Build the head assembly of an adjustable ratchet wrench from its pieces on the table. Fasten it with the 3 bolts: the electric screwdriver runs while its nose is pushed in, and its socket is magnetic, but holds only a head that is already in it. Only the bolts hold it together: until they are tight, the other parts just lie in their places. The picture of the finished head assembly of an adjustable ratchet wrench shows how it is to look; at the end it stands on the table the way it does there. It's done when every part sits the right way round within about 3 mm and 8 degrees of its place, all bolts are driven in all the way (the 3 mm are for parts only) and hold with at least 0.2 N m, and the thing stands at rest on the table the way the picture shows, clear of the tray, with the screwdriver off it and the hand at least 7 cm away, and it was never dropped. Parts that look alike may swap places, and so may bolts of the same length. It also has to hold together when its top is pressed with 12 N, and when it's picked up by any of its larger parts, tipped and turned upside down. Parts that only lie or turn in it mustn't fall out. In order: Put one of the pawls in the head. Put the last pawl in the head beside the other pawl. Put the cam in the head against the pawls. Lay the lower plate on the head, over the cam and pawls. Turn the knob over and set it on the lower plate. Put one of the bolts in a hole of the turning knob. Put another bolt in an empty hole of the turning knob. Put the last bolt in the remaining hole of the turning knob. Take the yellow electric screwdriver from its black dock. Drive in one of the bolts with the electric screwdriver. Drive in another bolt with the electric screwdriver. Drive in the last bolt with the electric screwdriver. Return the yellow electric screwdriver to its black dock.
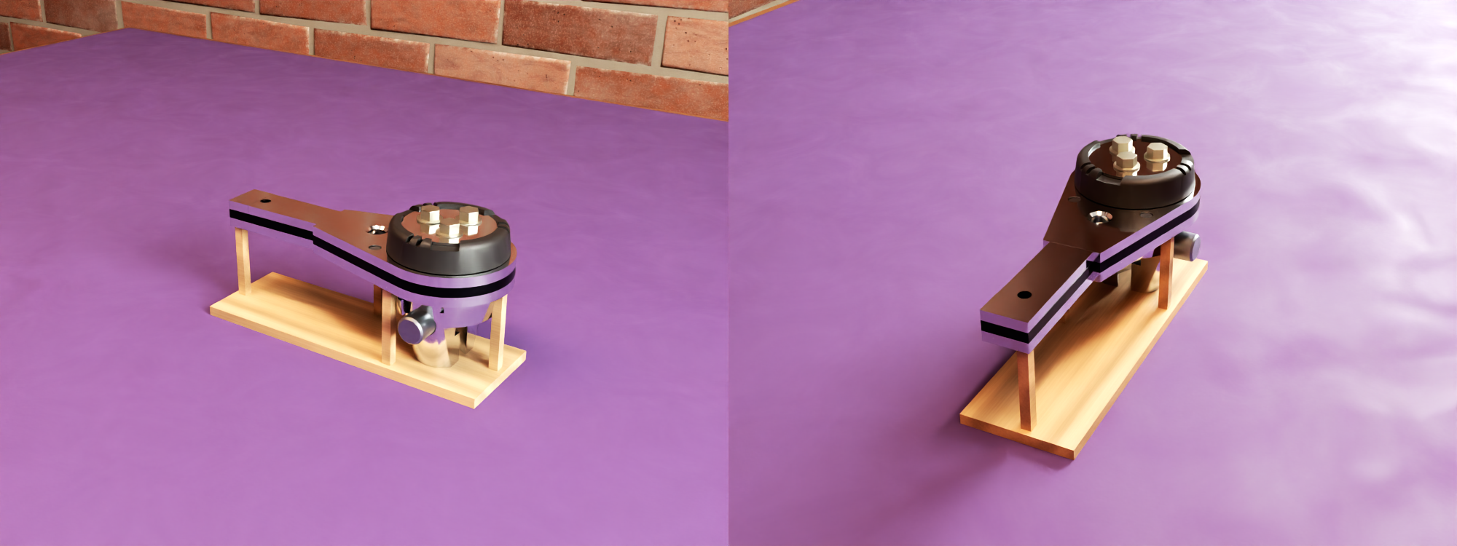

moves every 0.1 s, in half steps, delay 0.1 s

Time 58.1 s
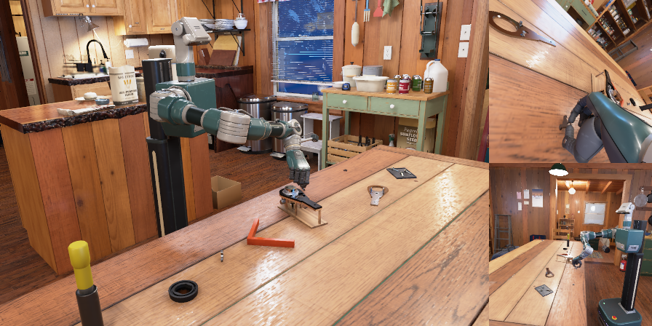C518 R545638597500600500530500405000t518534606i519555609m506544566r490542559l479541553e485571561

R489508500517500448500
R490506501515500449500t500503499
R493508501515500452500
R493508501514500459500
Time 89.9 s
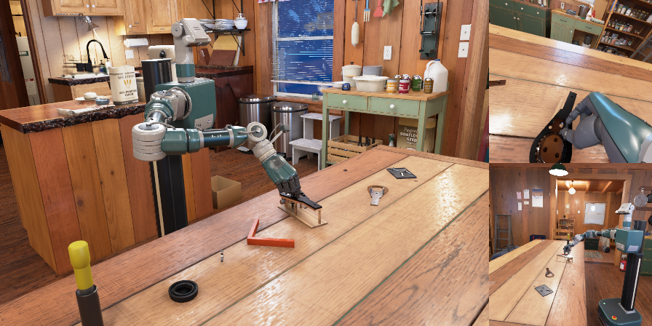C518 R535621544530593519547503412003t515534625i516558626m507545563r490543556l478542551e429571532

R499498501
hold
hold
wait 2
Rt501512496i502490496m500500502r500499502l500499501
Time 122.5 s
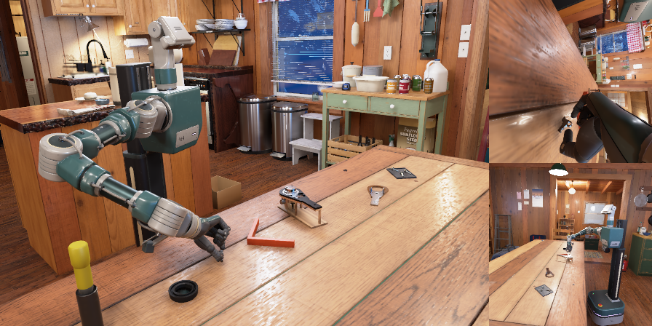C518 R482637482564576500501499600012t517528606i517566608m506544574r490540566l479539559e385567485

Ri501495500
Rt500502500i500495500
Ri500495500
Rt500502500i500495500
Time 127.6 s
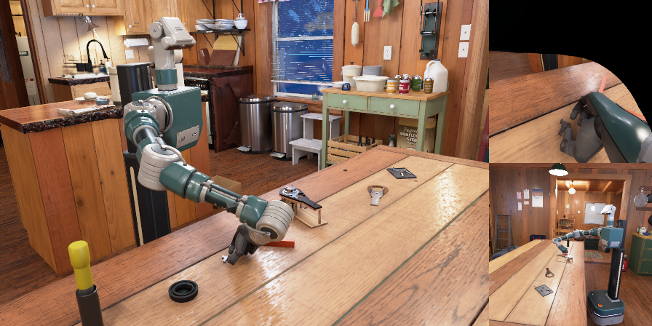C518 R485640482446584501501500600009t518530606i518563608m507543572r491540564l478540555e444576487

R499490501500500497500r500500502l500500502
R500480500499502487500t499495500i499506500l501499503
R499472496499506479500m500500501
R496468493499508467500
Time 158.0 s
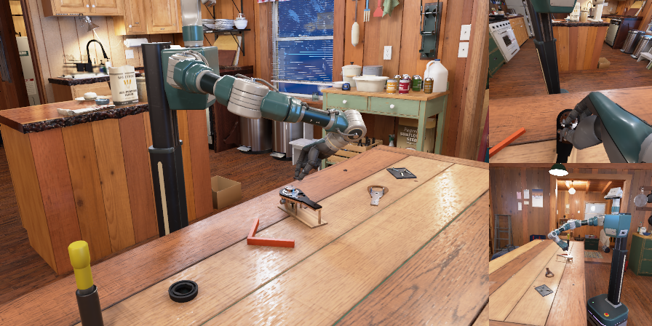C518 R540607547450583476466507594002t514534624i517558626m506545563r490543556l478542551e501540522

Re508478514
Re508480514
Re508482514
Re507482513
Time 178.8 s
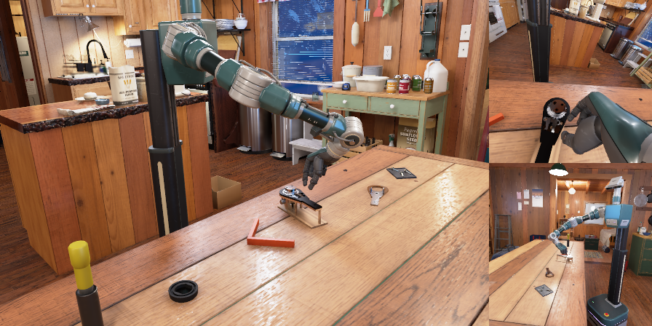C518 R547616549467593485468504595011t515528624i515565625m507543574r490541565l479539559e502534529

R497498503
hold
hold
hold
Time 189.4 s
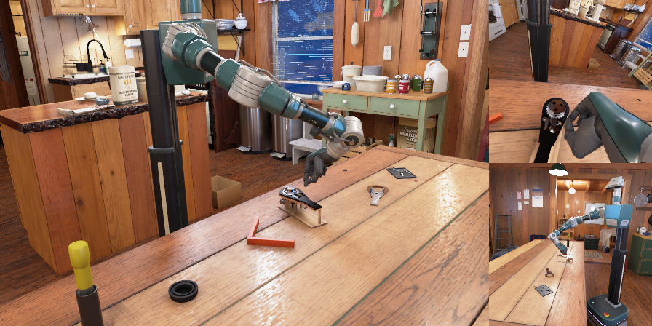C518 R547616549467593486468503595000t520548597i516554626m507543574r490541566l479539560e502534529

Rt500497492i500498499
Rt500499497i500497499
Rt500500497i500497499
Ri500498500
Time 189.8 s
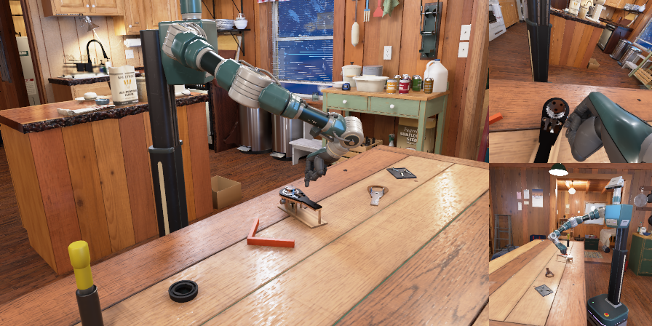C518 R547616549467593486468503595000t521544582i517548624m507543574r490541566l478539559e502534529

hold
hold
R494500500501500499500
R486502497503500494500
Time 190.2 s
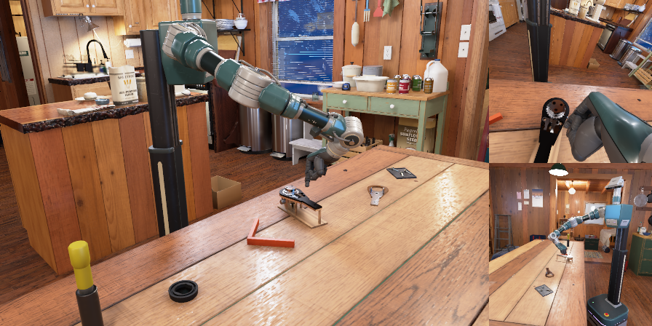C518 R546616549467593486468503595000t521545581i517548625m507543574r490541566l478539559e502534528

R472504491505500490500
R458506482507500485500e450490453
R457508480509500483500
R465510486509500486500
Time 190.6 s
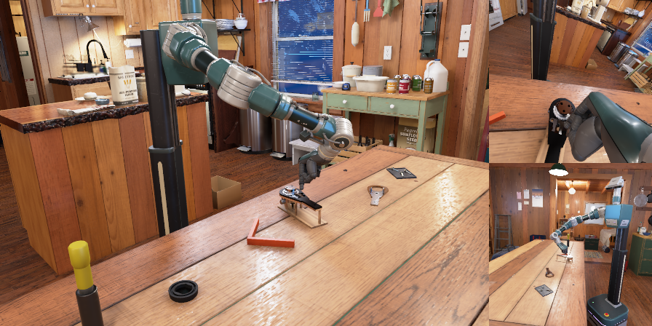C518 R539617545477597491468502595000t521545581i517548624m507543574r490541566l478539559e492532519

R479510495506500492500
R490510498
R497506500501500499500
hold
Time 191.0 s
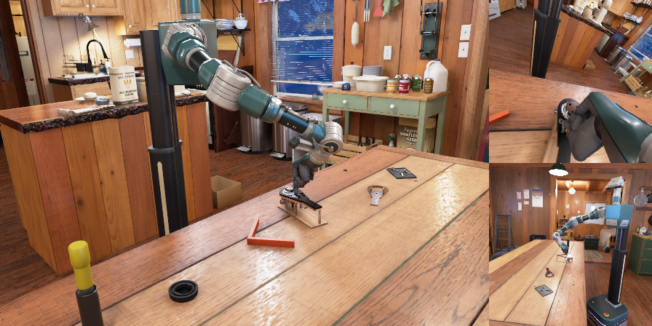C518 R537620544480598493468500595000t521545581i517548624m507543574r490541566l478539559e488533517

hold
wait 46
R498500504
R500502503
R499504501
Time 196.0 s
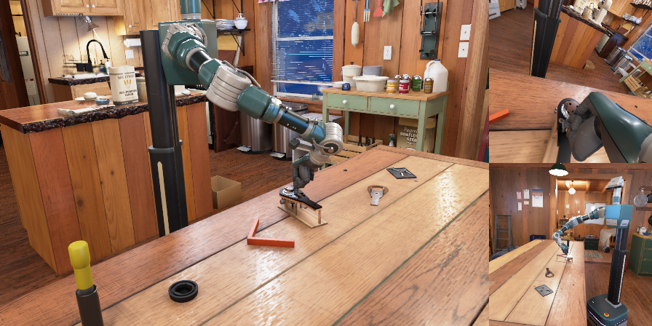C518 R537620545480598494468500595000t521545581i517548624m507543574r490541566l478539559e488533518

hold
R497502503
R499502501
R500504503
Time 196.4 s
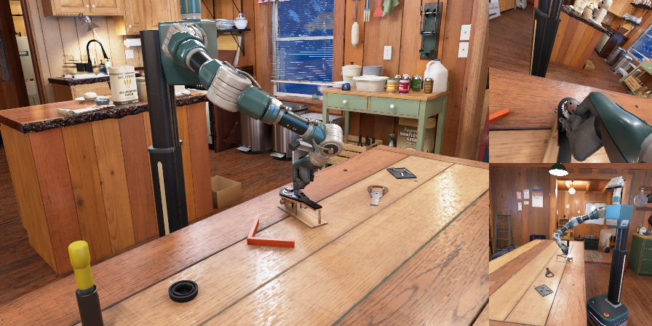C518 R537621544480598494468500595000t521545581i517548624m507543574r490541566l478539559e489534518

hold
R500498506
hold
R500498506
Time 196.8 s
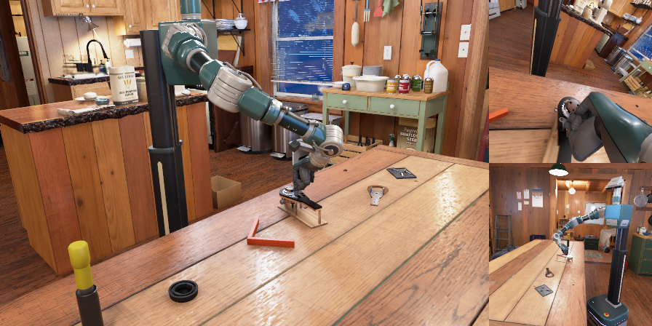C518 R537621545480598494468500595000t521545581i517548624m507543574r490541566l478539559e489534518

hold
R498498504
R497498506
hold
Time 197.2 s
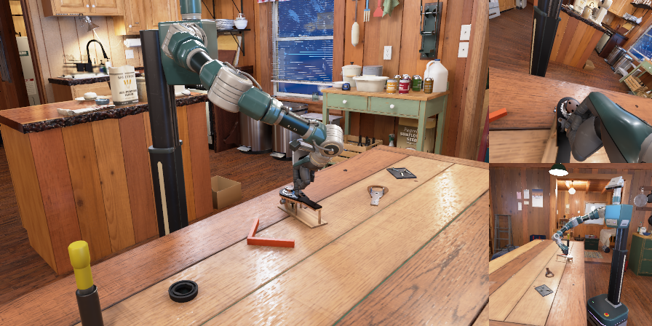C518 R538621545480598494468500595000t521545581i517548624m507543574r490541566l478539559e489534518

R498498504
R500500503
hold
R500500503
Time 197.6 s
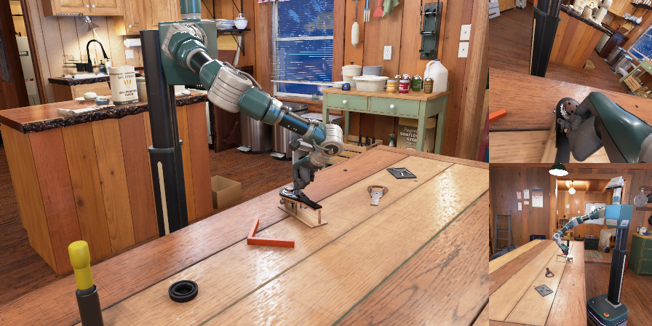C518 R538621546481598494468500595000t521545581i517548624m507543574r490541566l478539559e489534518

R500498506
hold
R500500506
hold
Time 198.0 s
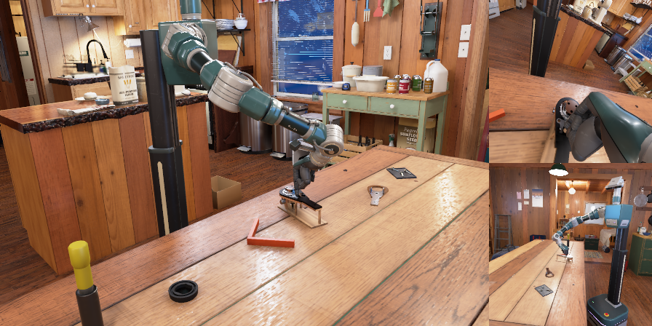C518 R538621546480598494468500595000t521545581i517548624m507543574r490541566l478539559e489534519

R501500504
hold
hold
Ri500501500
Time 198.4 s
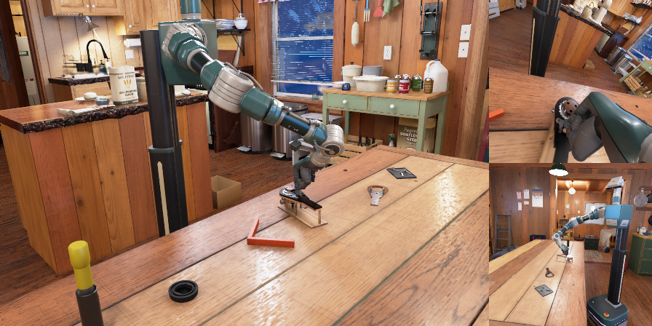C518 R538621546480598494468500595000t521545581i517547624m507543574r490541566l478539559e490535519

R501500504
Ri500501500
R499498501i499503501
R499498501i499504502
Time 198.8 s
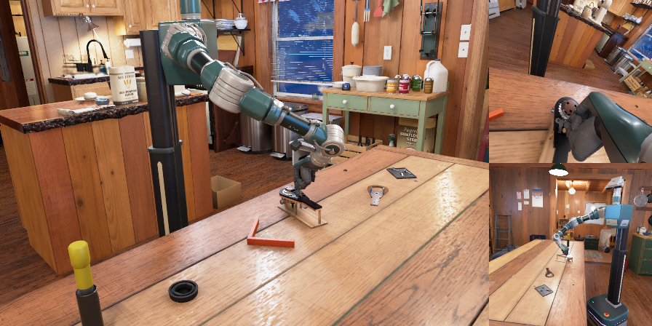C518 R538621546480598494468500595000t521545581i518547624m507543574r490541566l478539559e490535519

Ri499504502
Ri500499500
Ri500499500
hold
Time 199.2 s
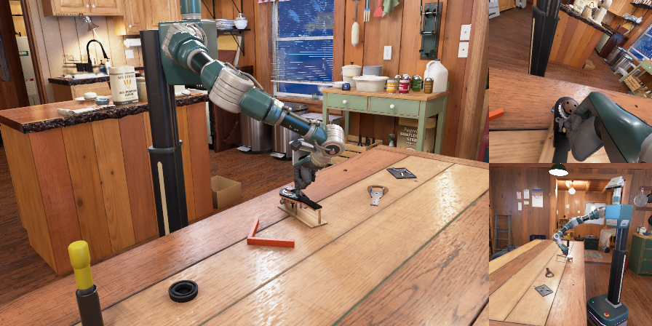C518 R539621547481598494468500595000t521545581i517549625m507543574r490541566l478539559e490535519

hold
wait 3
R499496501
R499492501
R500486503
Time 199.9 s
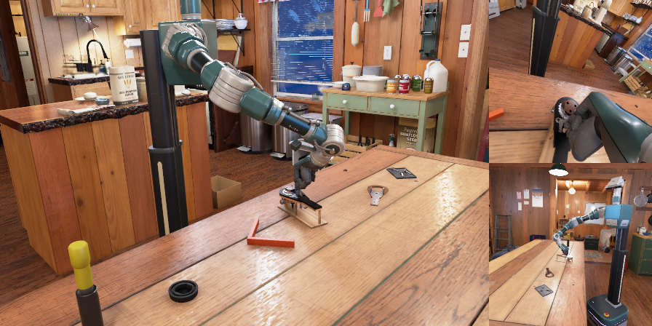C518 R538621546480598494468500595000t521545581i517547624m507543574r490541566l478539559e490534519

R508482503
R517482503
R525484504
R527486505
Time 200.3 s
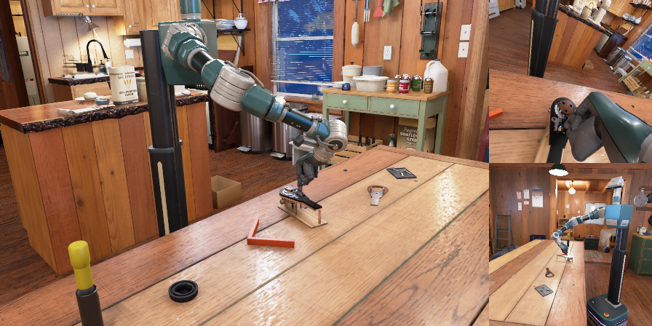C518 R542617547481598494468500595000t521545581i517547624m507543574r490541566l478539559e492533520

R521488505
R513492505
R506494503
hold
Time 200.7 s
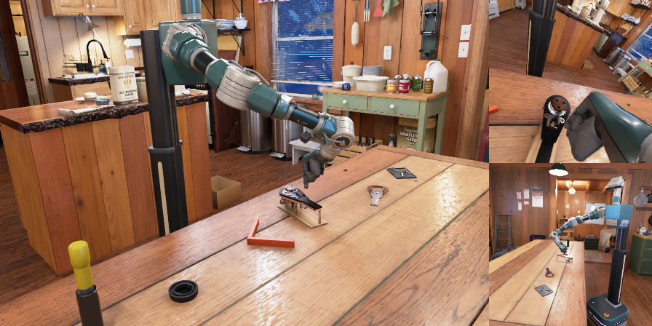C518 R546616547480598494468500595000t521545581i517547624m507543574r490541566l478539559e494533522

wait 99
R496500501
R490502501
R482506498
R473510495
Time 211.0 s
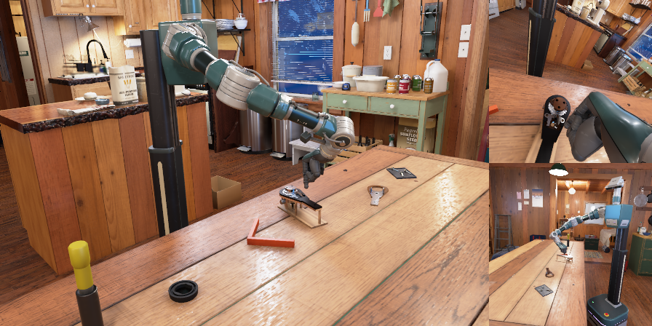C518 R545616547481598494468500595000t521545581i517547624m507543574r490541566l478539559e493534521

R470514495
R475516496
R482514498
R492508500
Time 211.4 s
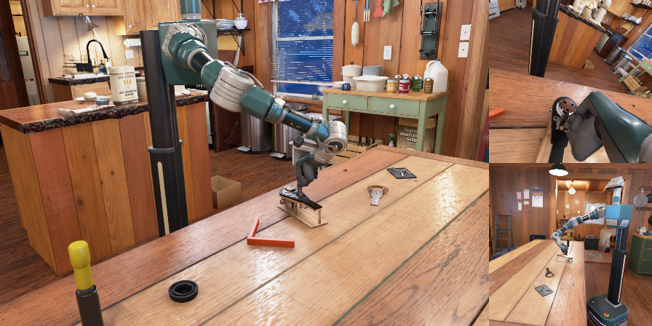C518 R539620545481598494468500595000t521545581i517547624m507543574r490541566l478539559e490535519

hold
R499500501
hold
hold
hold
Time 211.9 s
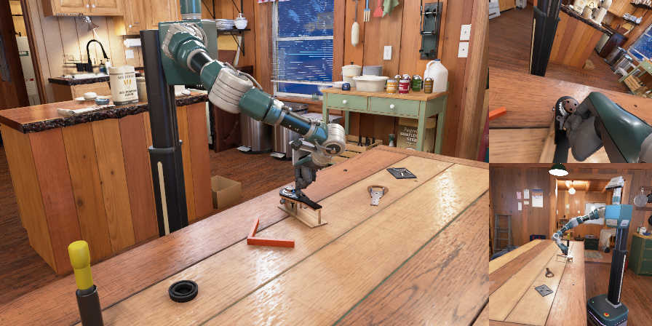C518 R539621545480598494468500595000t521545581i517547624m507543574r490541566l478539559e489535519

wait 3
R499502501
R500504503
R498504504
R498502504
R500504503
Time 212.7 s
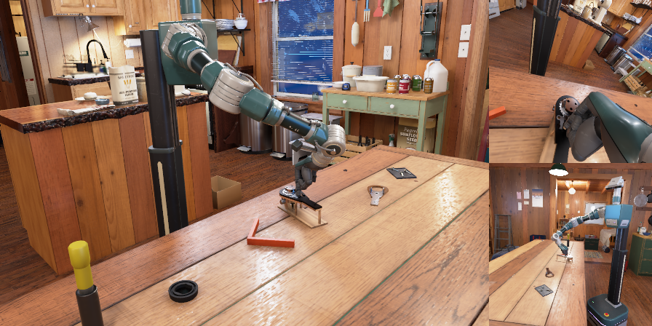C518 R539621545480598494468500595000t521545581i517547624m507543574r490541566l478539559e490535519

R500504503
hold
R500498503
hold
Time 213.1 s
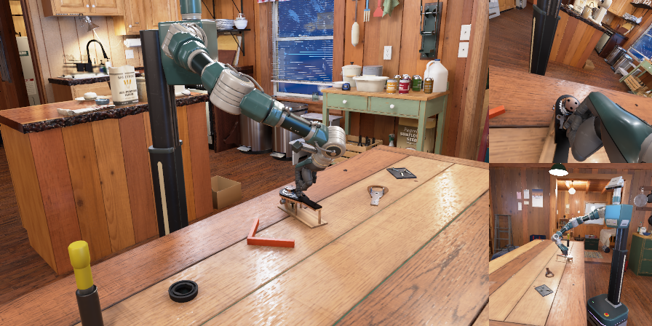C518 R539622545480598494468500595000t521545581i517547624m507543574r490541566l478539559e490536520

R503498503
hold
R501498504
hold
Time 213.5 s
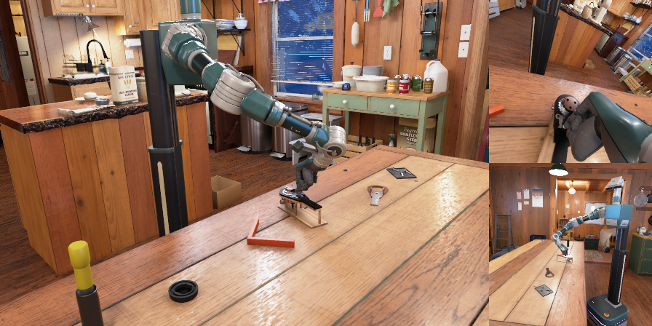C518 R540622545480598494468500595000t521545581i517547624m507543574r490541566l478539559e491536520

R500498503
R500498503
hold
hold
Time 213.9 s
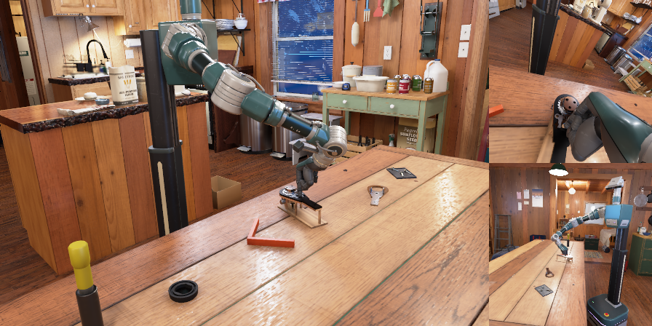C518 R540622546480598494468500595000t521545581i517547624m507543574r490541566l478539559e491536520

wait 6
R497498503
R496496501
R497490500
R501484501
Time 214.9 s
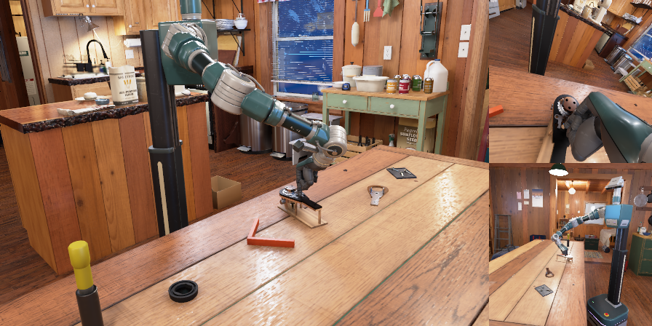C518 R540622546480598494468500595000t521545581i517547624m507543574r490541566l478539559e491536520

R507480504
R515478507e515488505
R521478508
R522482506
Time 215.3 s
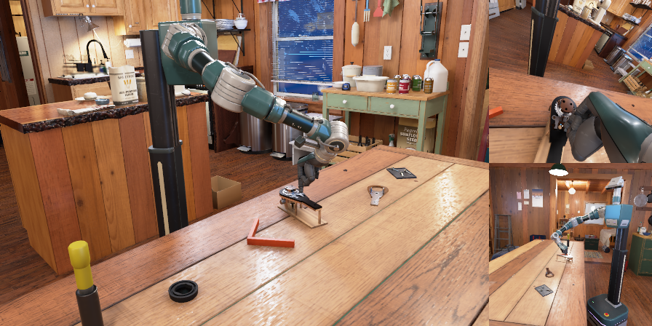C518 R543618546481598494468500595000t521545581i517547624m507543574r490541566l478539559e493533520

R517486506
R510490505
hold
hold
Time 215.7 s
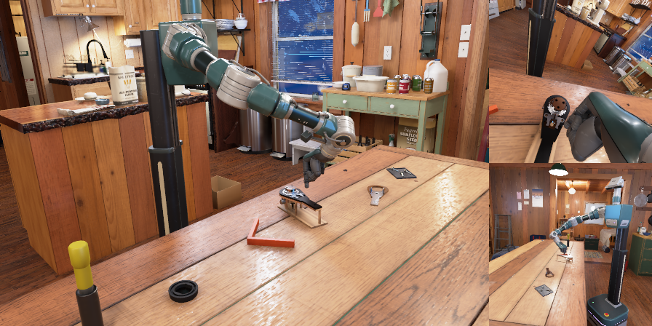C518 R546615547480598494468500595000t521545581i517547624m507543574r490541566l478539559e495533522

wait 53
R498498504
hold
hold
R499498501e499508496
hold
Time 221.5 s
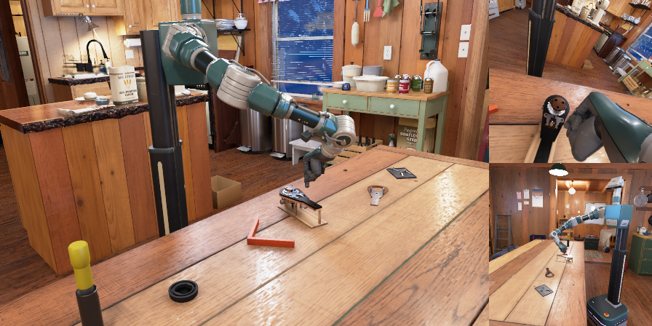C518 R546615547481598494468500595000t521545581i517547624m507543574r490541566l478539559e495533521

Re496514493
Re495516491
R497498503e495520491
Re495518491
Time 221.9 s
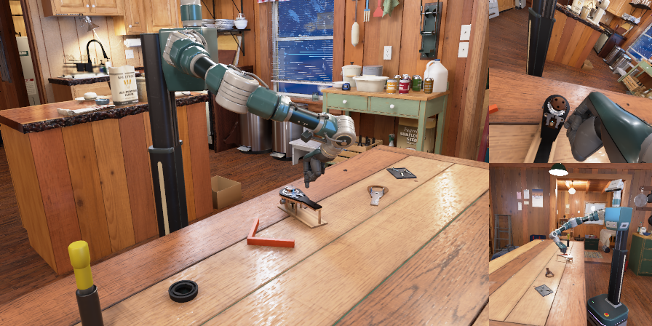C518 R546615547481598494468500595000t521545581i517547624m507543574r490541566l478539559e493537519

Re496520490
Re496522490
Re495524491
Re496526493
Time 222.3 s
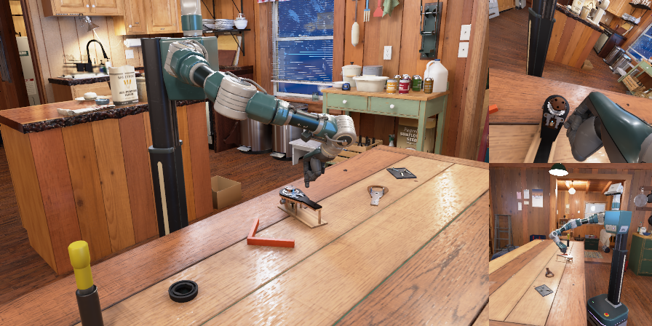C518 R546615547481598494468500595000t521545581i517547624m507543574r490541566l478539559e492541517

Re496526493
Re496526493
Re496528493
Re496530493
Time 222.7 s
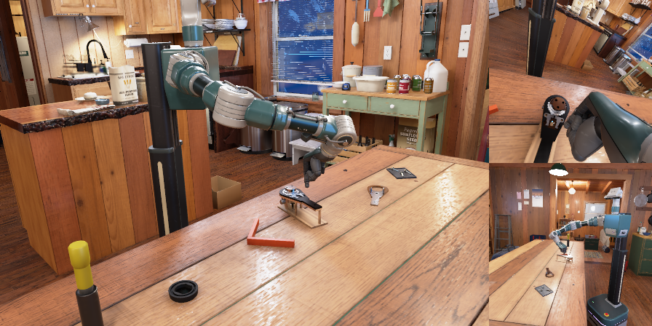C518 R546615547481598494468500595000t521545581i517547624m507543574r490541566l478539559e490546515

Re497530494
Re497528494
Re499528496
Re499528496
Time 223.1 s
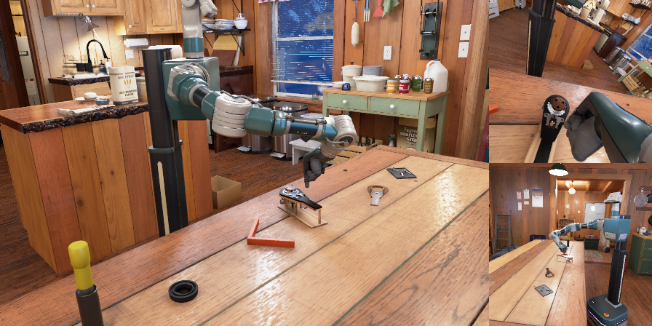C518 R546615547481598494468500595000t521545581i517547624m507543574r490541566l478539559e489552513

Re500526497
Re499524499
Re499522499
Re500522497
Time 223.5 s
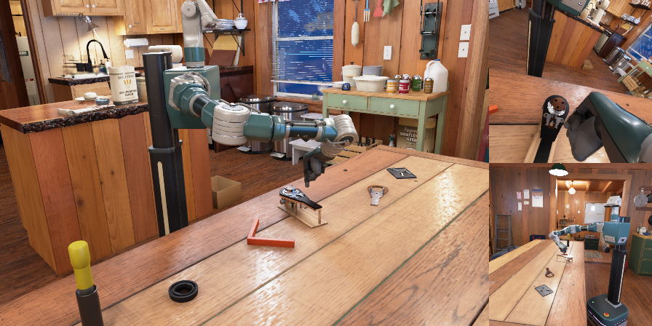C518 R546615547481598494468500595000t521545581i517547624m507543574r490541566l478539559e489557512

hold
Re500518500
hold
hold
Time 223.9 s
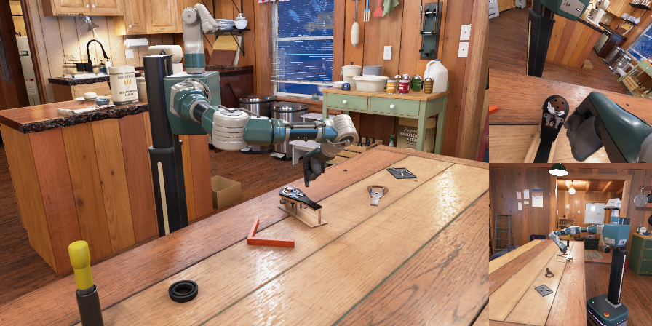C518 R546615547481598494468500595000t521545581i517547624m507543574r490541566l478539559e488561512

R499500501e501510499
hold
hold
hold
